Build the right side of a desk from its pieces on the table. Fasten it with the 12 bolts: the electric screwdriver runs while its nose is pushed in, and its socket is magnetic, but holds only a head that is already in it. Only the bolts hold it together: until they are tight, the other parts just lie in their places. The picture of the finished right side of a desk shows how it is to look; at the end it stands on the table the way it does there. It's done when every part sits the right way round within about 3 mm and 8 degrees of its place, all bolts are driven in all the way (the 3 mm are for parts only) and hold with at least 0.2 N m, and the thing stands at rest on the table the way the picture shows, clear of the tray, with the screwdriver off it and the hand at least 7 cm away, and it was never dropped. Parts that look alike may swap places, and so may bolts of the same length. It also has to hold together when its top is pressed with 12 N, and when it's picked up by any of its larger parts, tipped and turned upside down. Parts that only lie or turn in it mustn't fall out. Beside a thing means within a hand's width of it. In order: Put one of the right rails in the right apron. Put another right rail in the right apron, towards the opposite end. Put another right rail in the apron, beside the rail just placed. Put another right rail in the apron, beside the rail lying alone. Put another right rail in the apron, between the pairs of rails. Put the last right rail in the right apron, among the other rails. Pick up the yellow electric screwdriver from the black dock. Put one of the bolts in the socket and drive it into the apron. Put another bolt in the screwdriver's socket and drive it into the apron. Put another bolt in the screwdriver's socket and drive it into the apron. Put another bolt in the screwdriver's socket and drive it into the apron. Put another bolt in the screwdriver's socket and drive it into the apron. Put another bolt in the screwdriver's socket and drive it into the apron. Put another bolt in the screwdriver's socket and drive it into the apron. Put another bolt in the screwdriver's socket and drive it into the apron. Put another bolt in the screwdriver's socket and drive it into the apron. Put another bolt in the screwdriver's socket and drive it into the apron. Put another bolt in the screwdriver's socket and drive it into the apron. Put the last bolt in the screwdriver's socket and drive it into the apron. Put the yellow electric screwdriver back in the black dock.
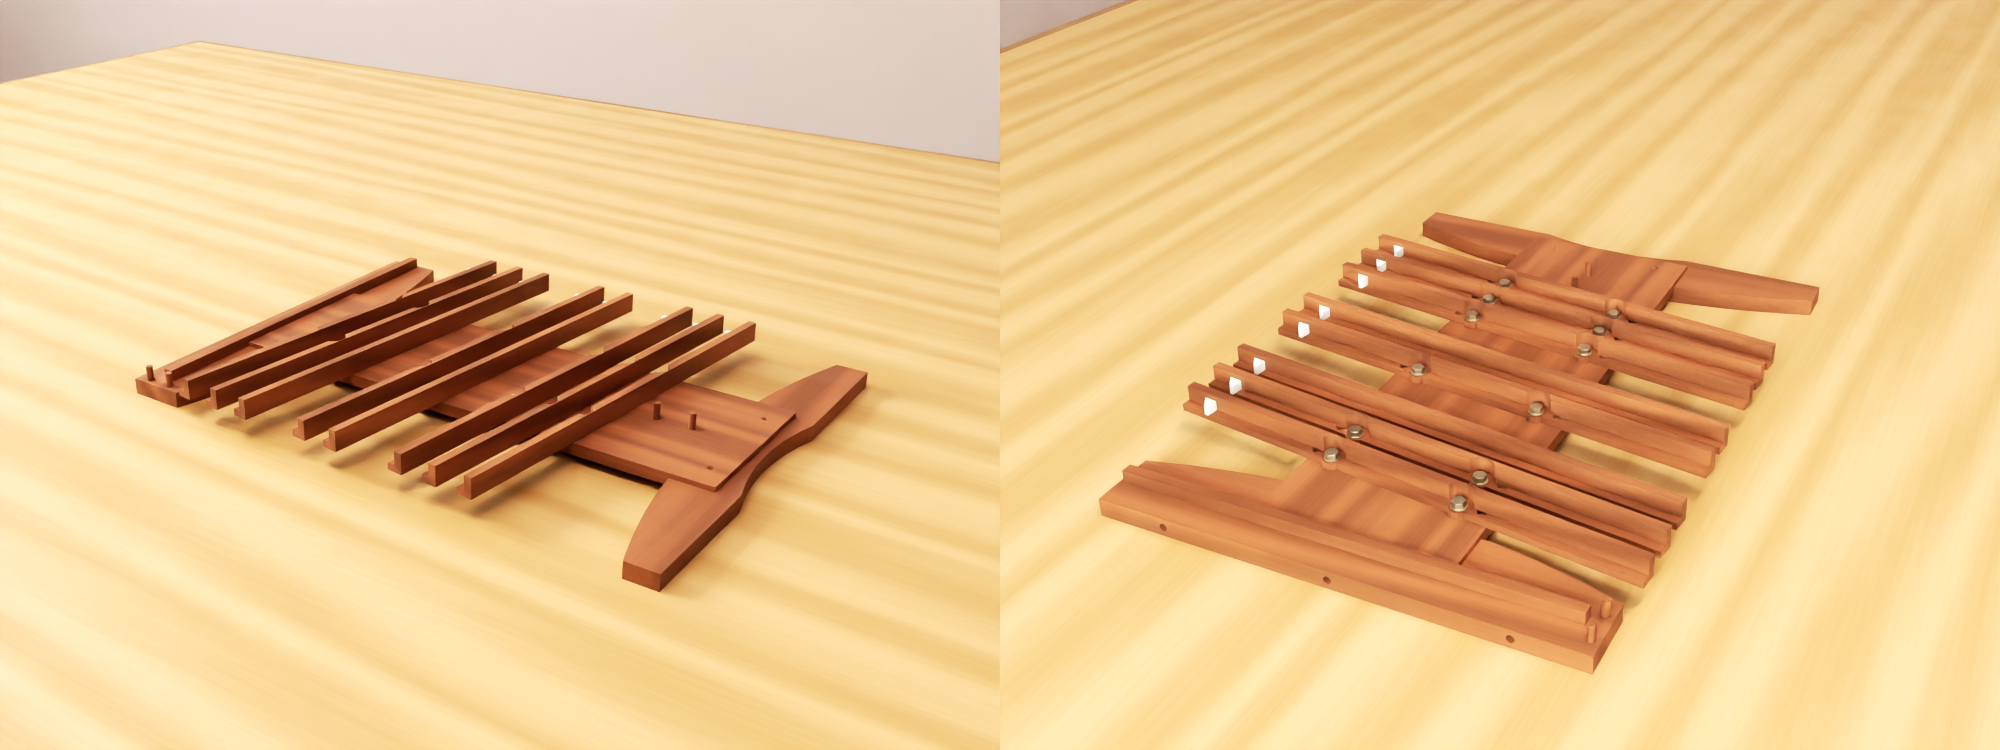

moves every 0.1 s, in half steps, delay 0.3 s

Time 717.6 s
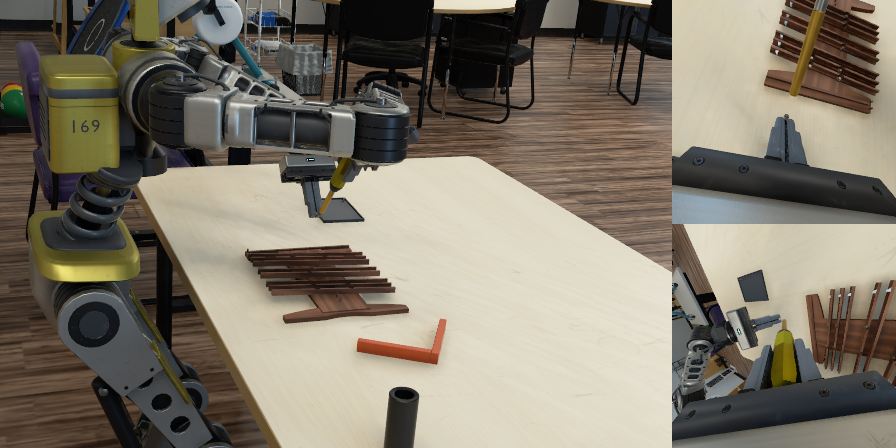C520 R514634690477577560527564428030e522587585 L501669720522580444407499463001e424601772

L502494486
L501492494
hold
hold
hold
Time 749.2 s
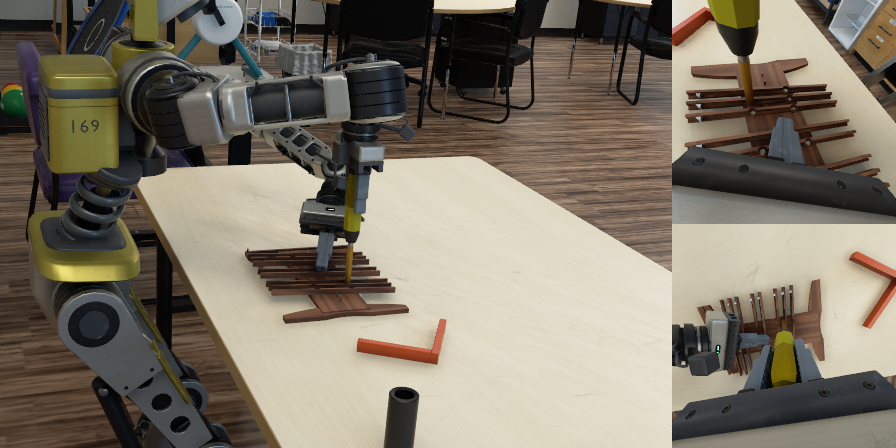C520 R519640652501600500537500407030e519571582 L505673661489562422401500514000e457619747

R502460501 L499498502
R500470500 L499492502502500501514
R500484500 L501480509504496506512
R500492500 L502472520507488514500
L505476539514474528500e501458524
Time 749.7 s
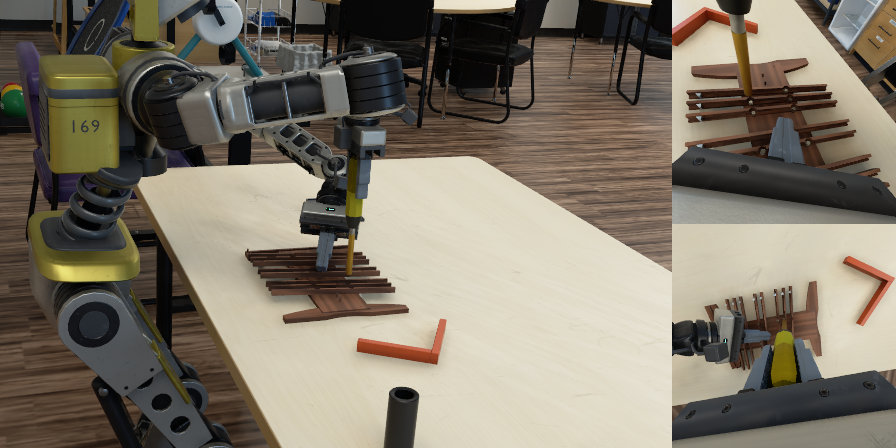C520 R519632652501600500537500407030e518568581 L505673661489562422401500514000e457619747

L508484558519462541500
L509494576524452550500
L509502586526444555500
L510504589529438554500
L512504588530436552500
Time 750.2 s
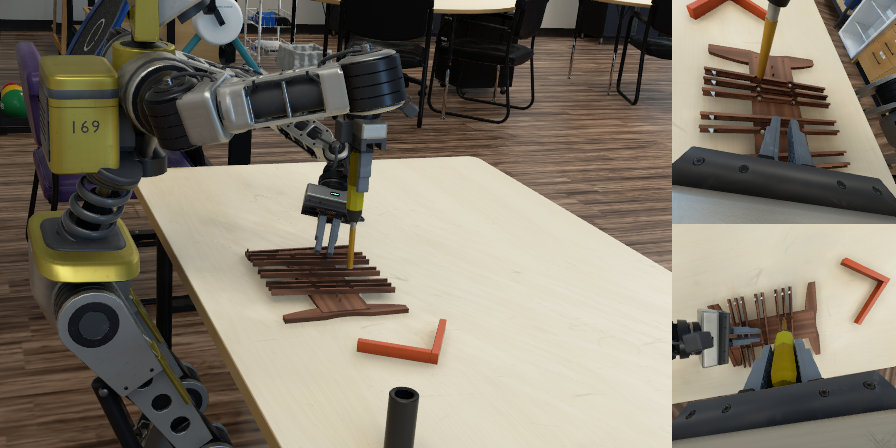C520 R519630652501600500537500407030e518567581 L506668668490566426401484499012e457610752

L511504585529436549500e496454514
L511506585528434547500
L510504587527430544500
L508504588526428542500
L508504588526428540500
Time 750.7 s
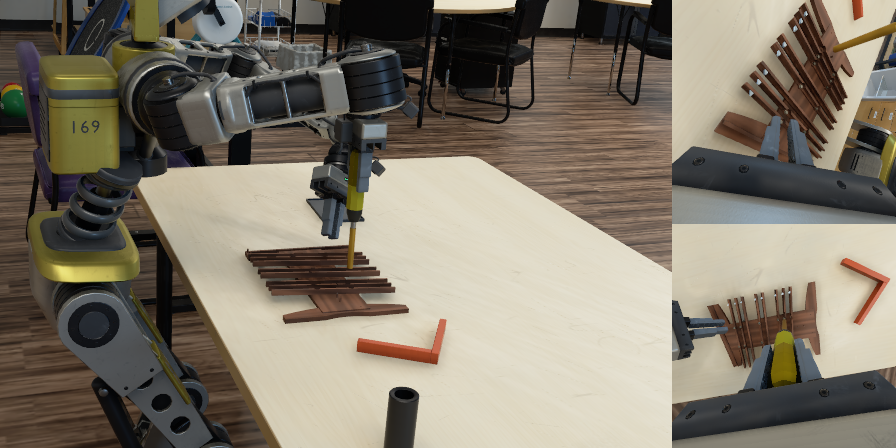C520 R519630652501600500537500407030e518567581 L509668693491580441441448438012e454598757

L508504588525426537500
L510504589527424533500e499466502
L511506590526422531500
L512506588526422526500
L510506589525422524500
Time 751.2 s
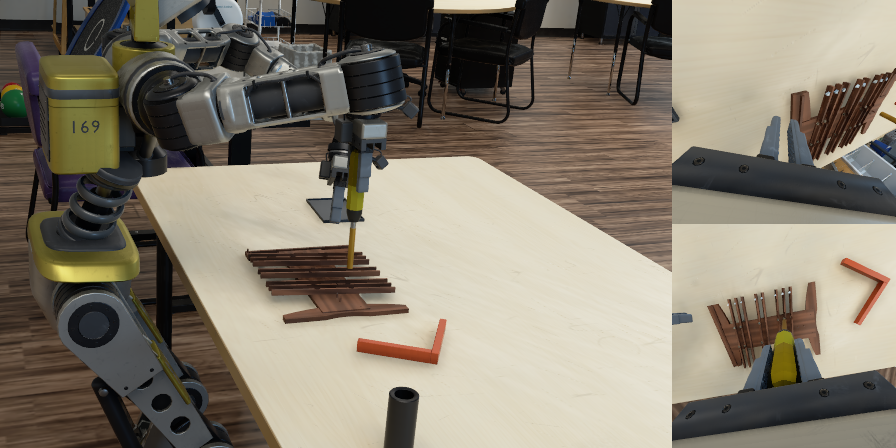C520 R519630652501600500537500407030e518567581 L511669716494590456514457411012e452590760

L511500590524420521500e497492501
Re497498501 L510500587524418519500e497504503
L510500587524418515500
L511500585524418510500e500502500
L511502585523418508500
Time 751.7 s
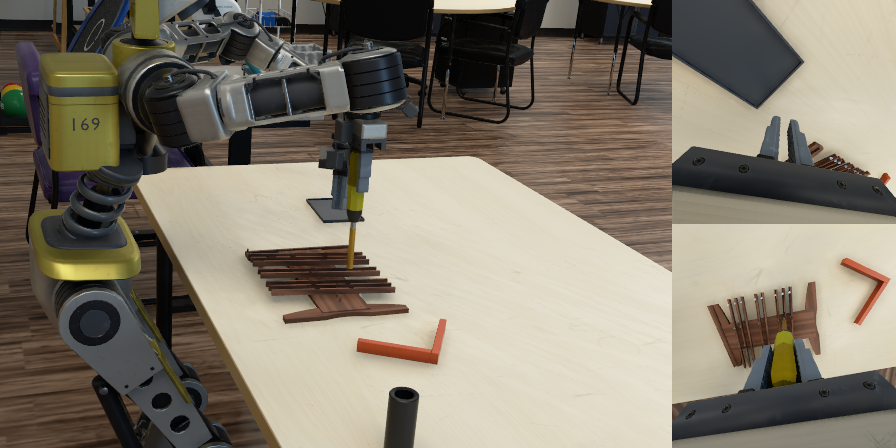C520 R519630652501600500537500407030e518567581 L514670741496596474580487441012e452584760

L510504583519420506500e503512497
Re502492501 L509506571516432503500
L505512554513448501500e505516498
L504510532509468499500
L500510515504484500500
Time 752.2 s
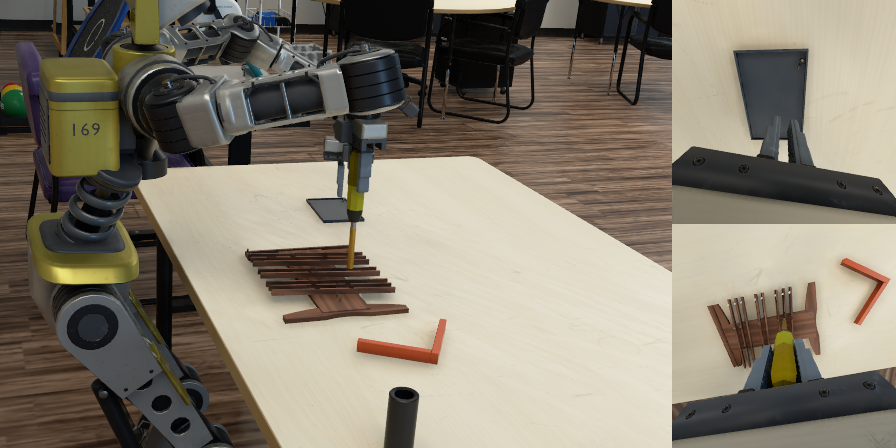C520 R519630652501600500537500407030e517567581 L517671764499600493599502512012e452586760

L501502507
hold
hold
hold
hold
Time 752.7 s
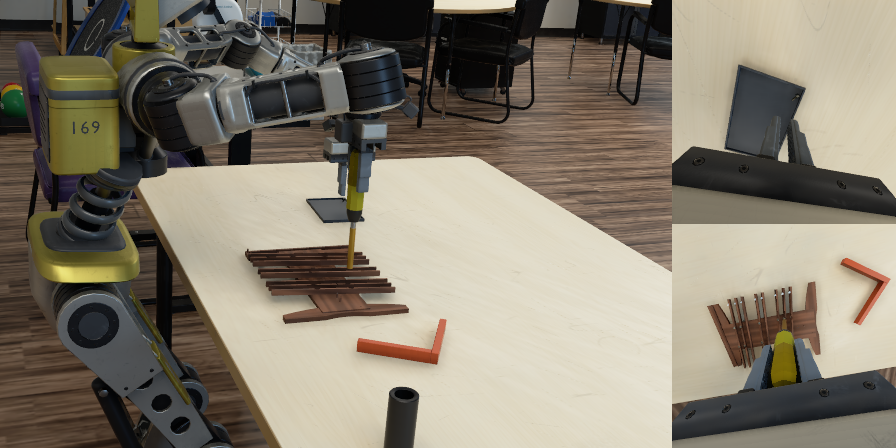C520 R519630652501600500537500407030e517567581 L518673773500600499592500539012e453589759

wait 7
L499500502500500500488
L499502506
L500506515
L499510528
L499512537
L500516535
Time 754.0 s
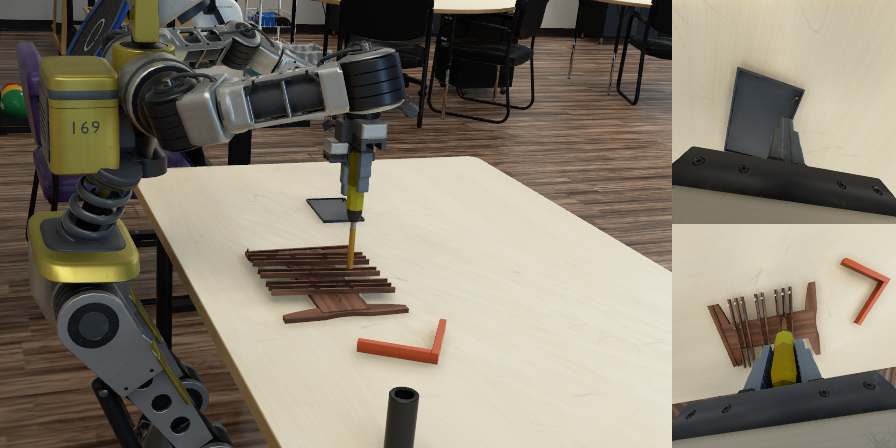C520 R519630652501600500537500407030e517567581 L518673774500600499592500539000e453589759

L501516529
L501516518
L501512507
L501508503
L499506502
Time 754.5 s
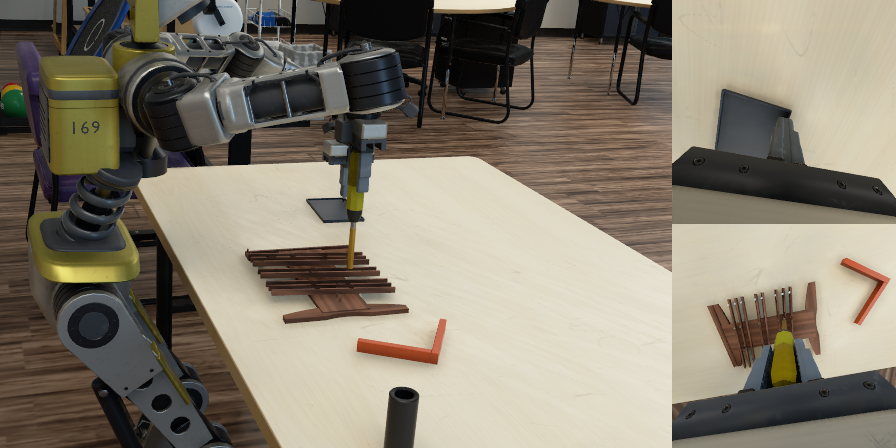C520 R519630652501600500537500407030e517567581 L518677781500600499592500539000e455595757

hold
L496504498
L493504495
L492504494
L489504491
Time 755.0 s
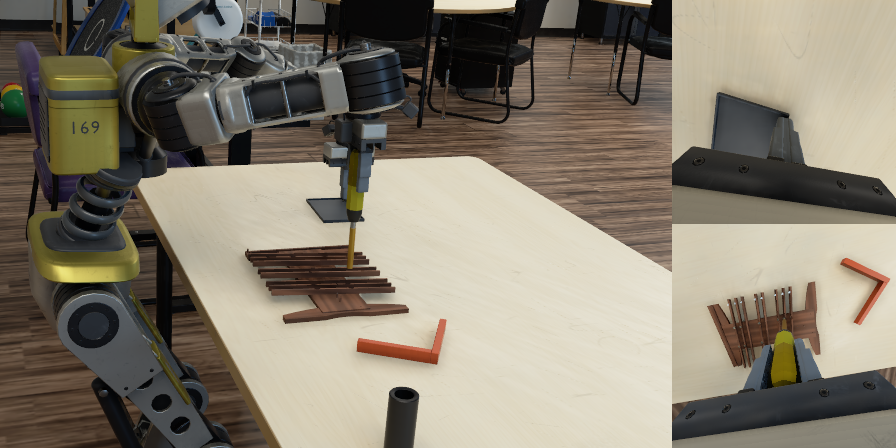C520 R519630652501600500537500407030e517567581 L518678782500600499592500539000e456597756

L490504489
L489504491
L487504490
L488504488
L490504489
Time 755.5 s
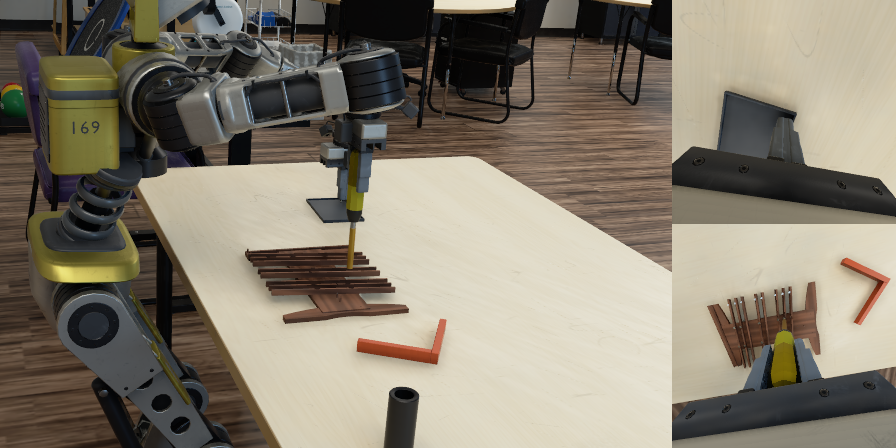C520 R519630652501600500537500407030e517567581 L516678781500600500592500539000e454594759

L491504490
L491504492
L493504495
L495504496
hold
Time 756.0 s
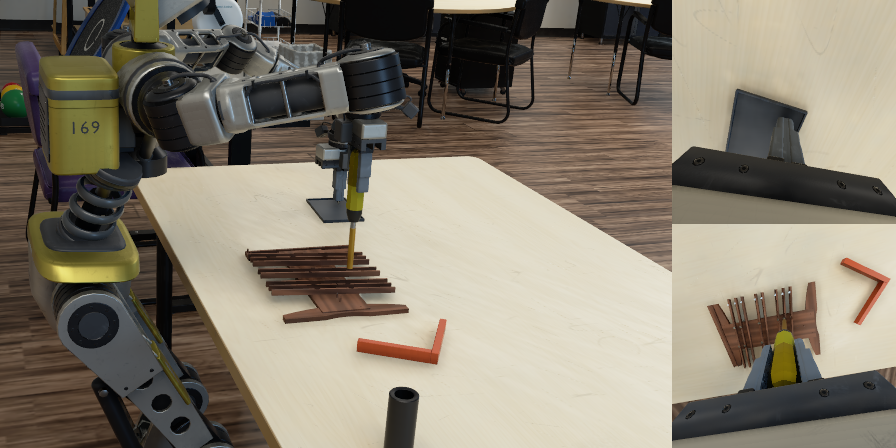C520 R519630652501600500537500407030e517567581 L514678778500600500592500539000e451592761

hold
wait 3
L500502500
L500498500
L502488496502496501514
L505472489504490502509
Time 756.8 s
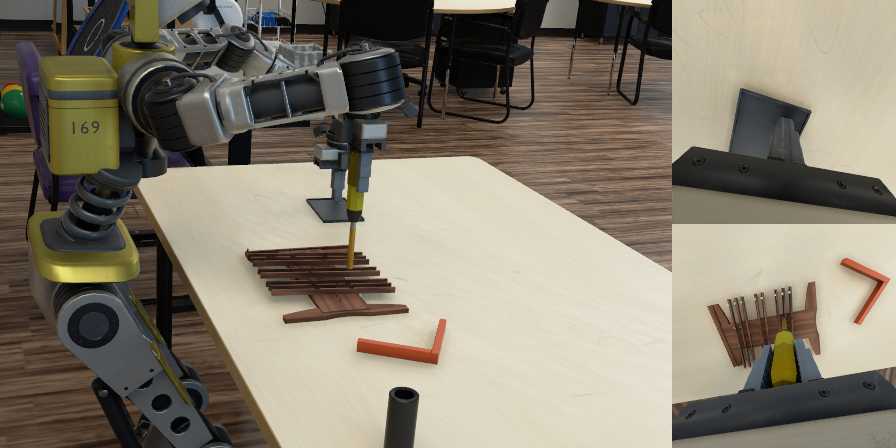C520 R519630652501600500537500407030e517567581 L513678777500600500592500539000e450591762

L510460472505478504500
L516456448508460508500e516476487
Re500496500 L519460434511448509500
L521468435513448510500e533486473
Re502494501 L518480447510458507500
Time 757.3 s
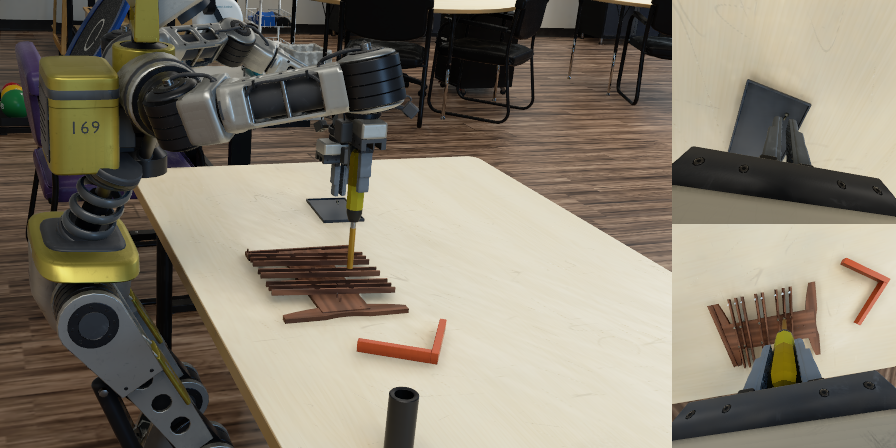C520 R519630652501600500537500407030e517567581 L514673774499600502589501546008e450587761

L509500469507474505500e521504481
L504504485504488502500
hold
hold
hold
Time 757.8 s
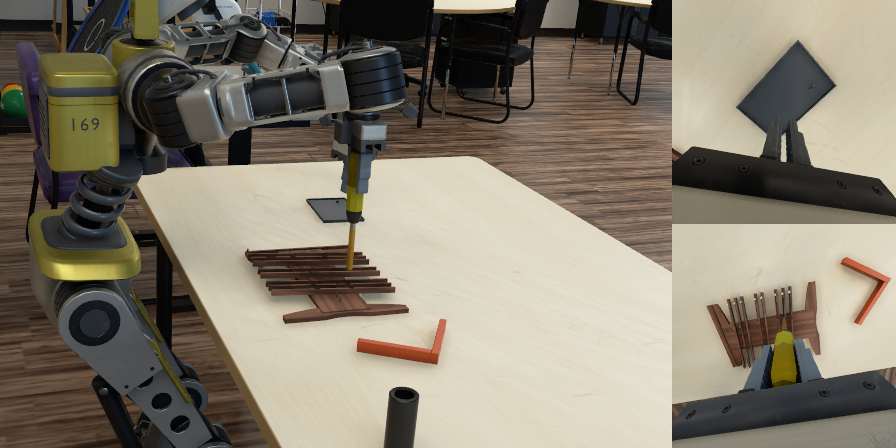C520 R519630652501600500537500407030e518566581 L518667760489599509564500577008e457585756

hold
hold
hold
hold
hold
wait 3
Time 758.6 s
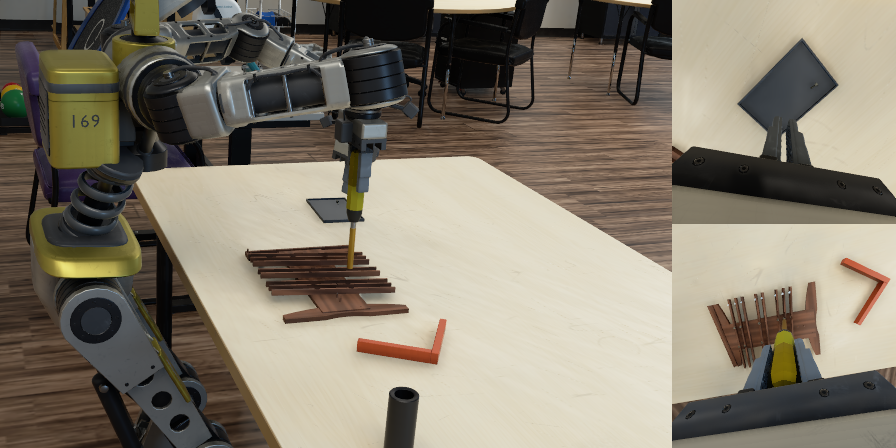C520 R519630652501600500537500407030e518565581 L519667759490599509563499578008e458584755

hold
L498500504497506501500
L496502509496516500500
L495506517494530498500
L492508525491546496500
L488512534487560494500
L485516539488568493500
L487518536491562492500
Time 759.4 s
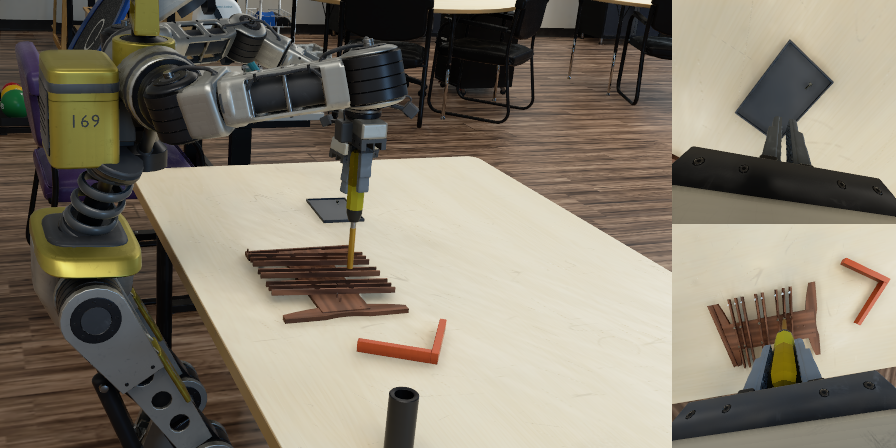C520 R519630652501600500537500407030e518565581 L518667762492599507575502566008e456585757

L491516527494548493500
L496514515497530497500
L497512507498516499500
hold
hold
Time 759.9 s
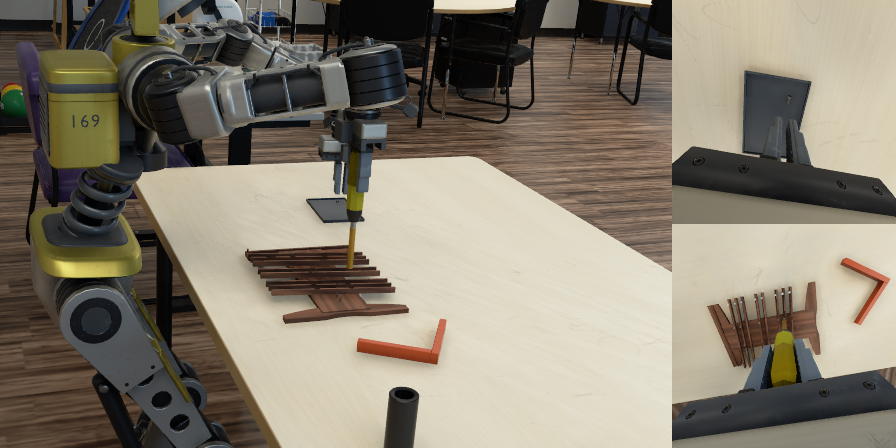C520 R519630652501600500537500407030e518565581 L515672770499600501598500520008e449588762

L500500500
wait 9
L499500502
L498504504498498499500
L499510506498496499500
L499516508498494499500
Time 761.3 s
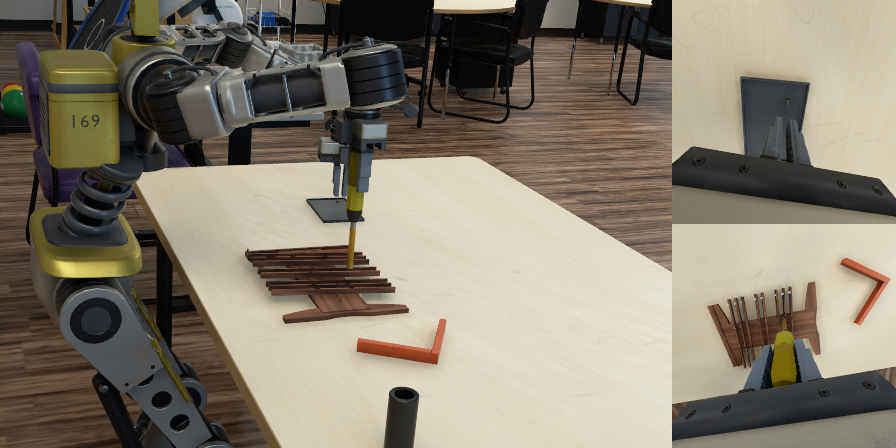C520 R519630652501600500537500407030e518565581 L514673771499600500599501516008e449590763

L500520511496492498500
L499524513496492498500
L498522510496494498500
L498516504498496499500
L499510502
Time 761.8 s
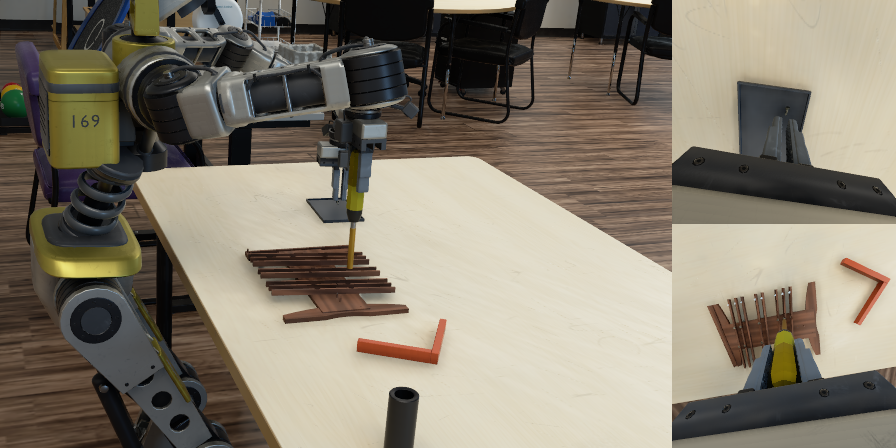C520 R519630652501600500537500407030e518565581 L514677773500600498598500521008e449592762

L500506500
hold
L500504500500500500492
hold
hold
hold
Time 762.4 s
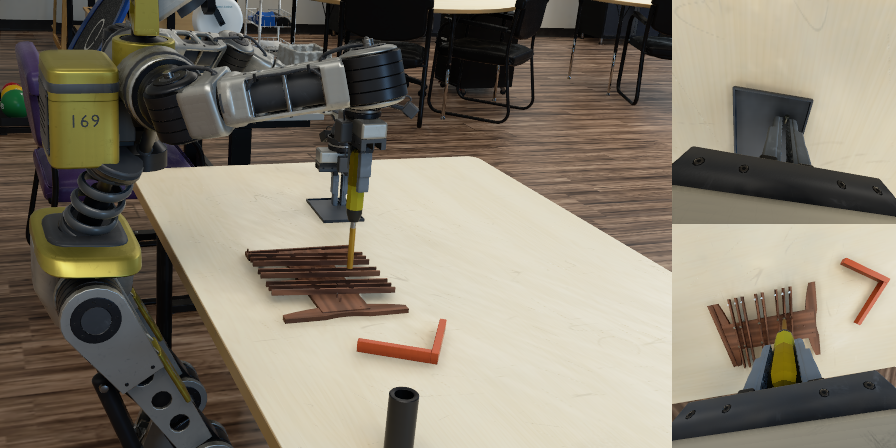C520 R519630652501600500537500407030e518565581 L514680774501600497597500524008e449595762

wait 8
R499500502 L500502500
R499502513506500502500 L499498497
R497504527513500506500 L498492495
R491504551526500511500 L496480489500506500500
R486506574539500515500 L494472482498514499500
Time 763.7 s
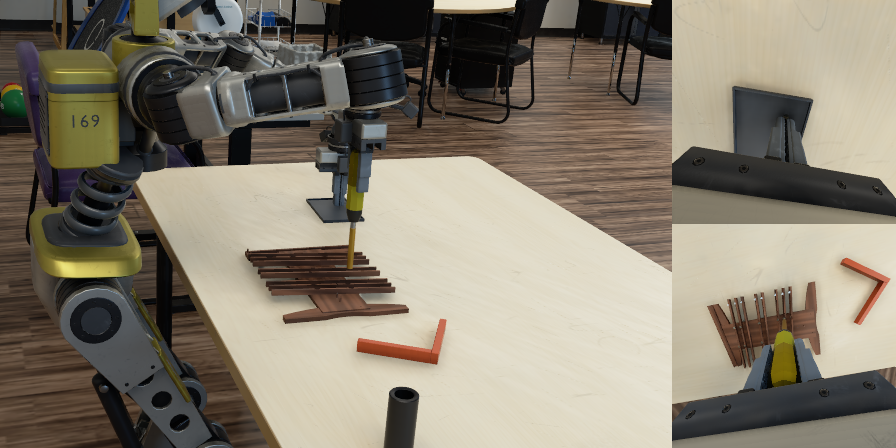C520 R519630652501600500537500407030e518565581 L514680774501600497597500524002e449595761

R484512593549500519500 L492474473494528498500
R486514603554500521500 L490478463492546494500
R488510599552500520500 L490486459490564489500
R489502587545500517500 L489494454487574486500
R492498564534500512500 L487498453487578484500
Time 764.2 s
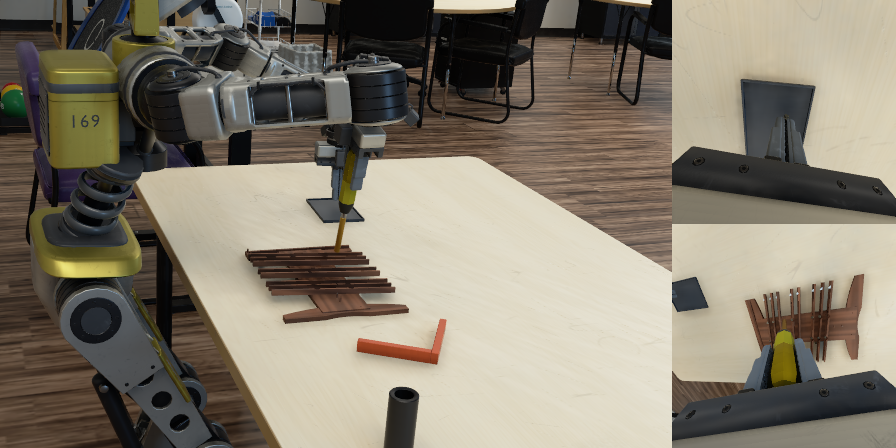C520 R516632668490596527535529411030e520573581 L513675770502600495599499513002e446591764

R495498541523500508500 L487498453488580482500
R498498521 L490496452490580478500e478502510
L490494452491580476500
L490492452492578473500
R500498500502500501500 L487494453493578471500
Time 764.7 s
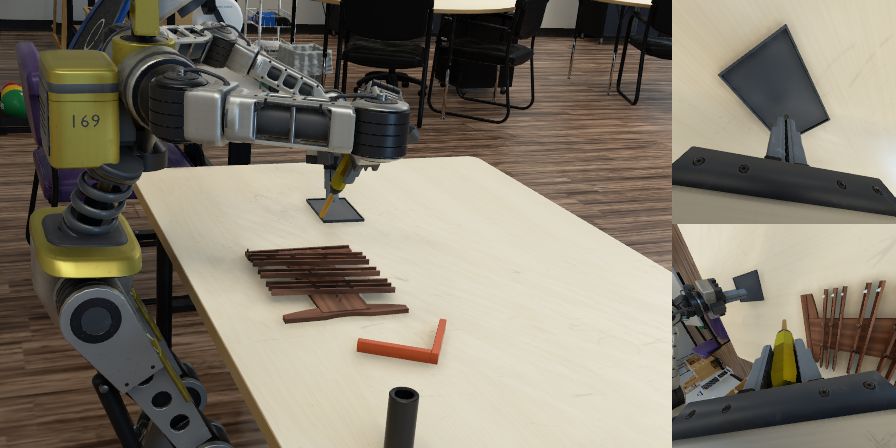C520 R514634688477578559528563428030e521586584 L510673758507598482584484449002e439592768

L487496453494578469500
L487494453495578467500
L487494453495576465500
L487494455496574463500
L487496453498574460500
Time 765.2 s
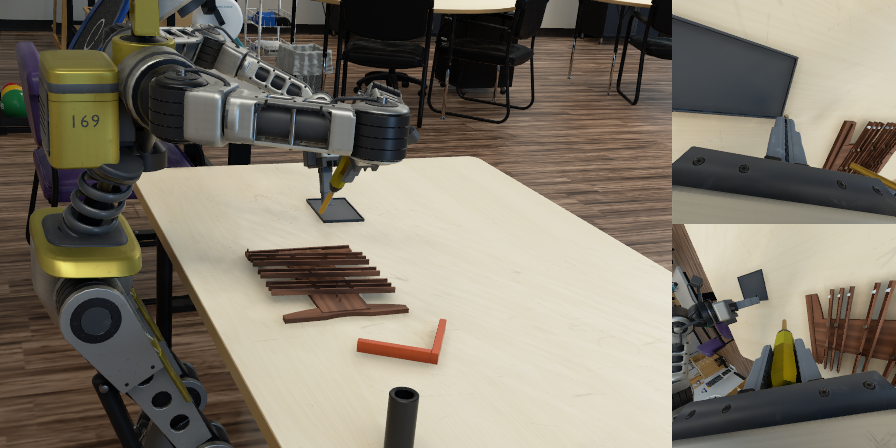C520 R514634689477577560528564429030e521586585 L507671745513594468522466409002e433594770

L489496454498572458500e483510504
L489494454499570456500
L489494454500568454500
L490494459500562459500
L492494464501552463500
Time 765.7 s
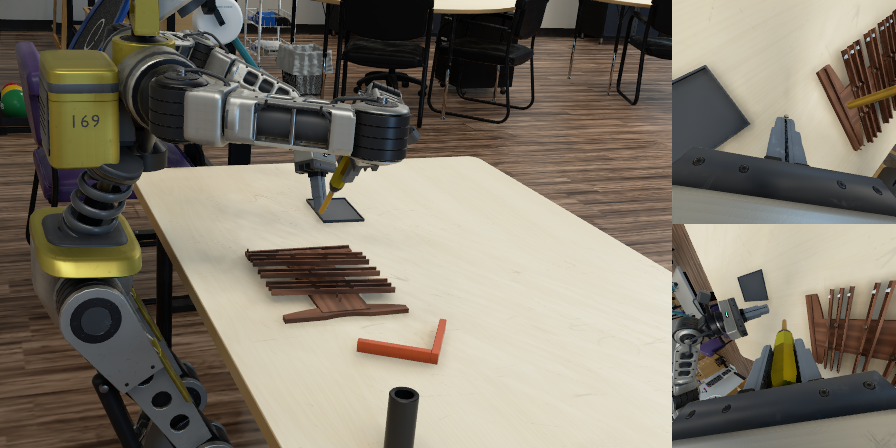C520 R514634689477577560528564429030e521586585 L503670732518587455448469420002e427597772

L494496473501538472500
L494498482499522482500
L497498492499510491500
hold
hold
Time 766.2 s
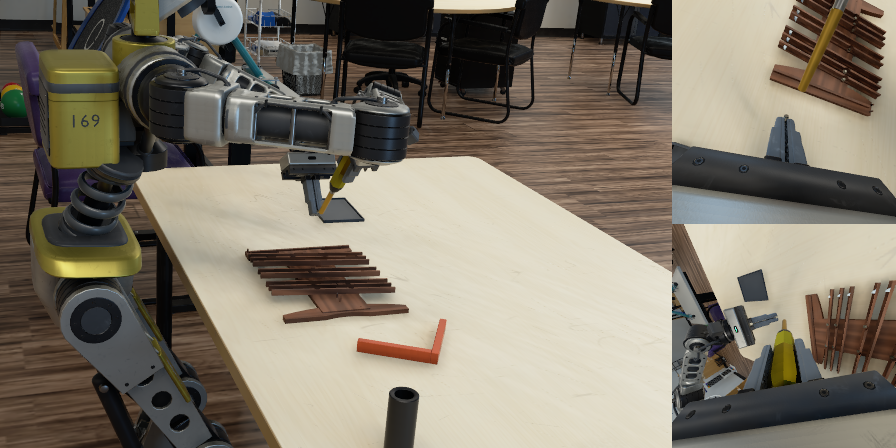C520 R514634689477577560528564429030e521586585 L501668722522581445409496459002e424601772

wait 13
L501500498
L502500496
L503500488
L503500482
L505498478
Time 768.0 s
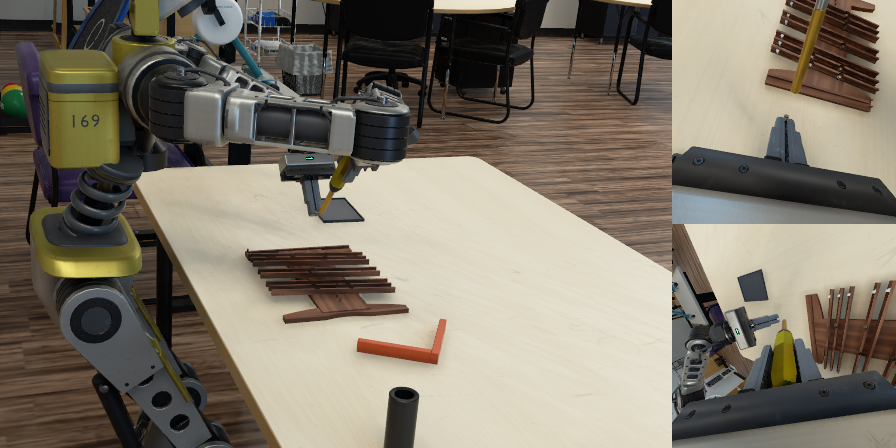C520 R514634689477577560528564429030e521586585 L501668721522580444407500463002e423601772

L505496478
L504494480
L504492485
L505490489
L503488493
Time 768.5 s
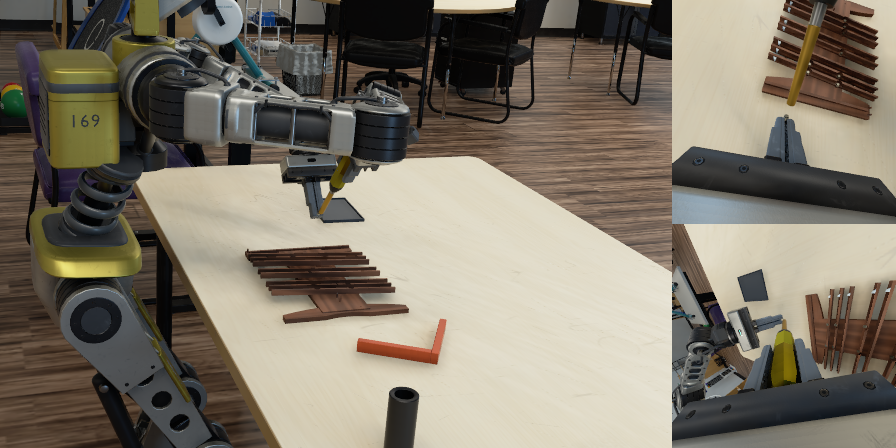C520 R514634689477577560528564429030e521586585 L502668716522580444407500463002e426601771

L503488493
L503490493
L504488491
R498502499 L504486491
L504488491
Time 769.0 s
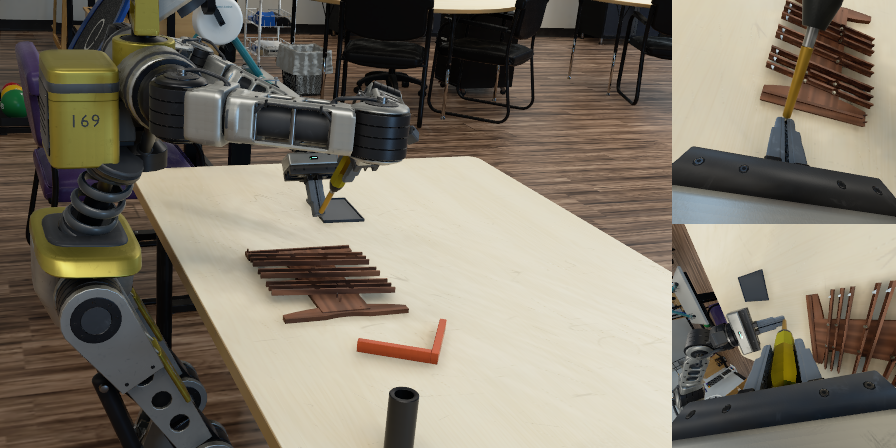C520 R514634689477576560528564429030e521586584 L503666714522580444407500463002e427601771

L504490491
L503492493
L502494494
L501498498
L500500500
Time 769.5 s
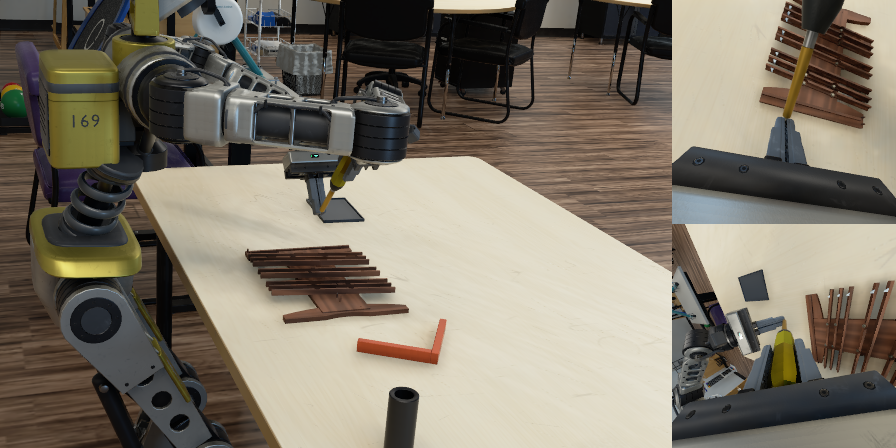C520 R514633689477576560528564429030e521586584 L503664713522581445407499463001e428600771

L499500502
L499502502
hold
hold
hold
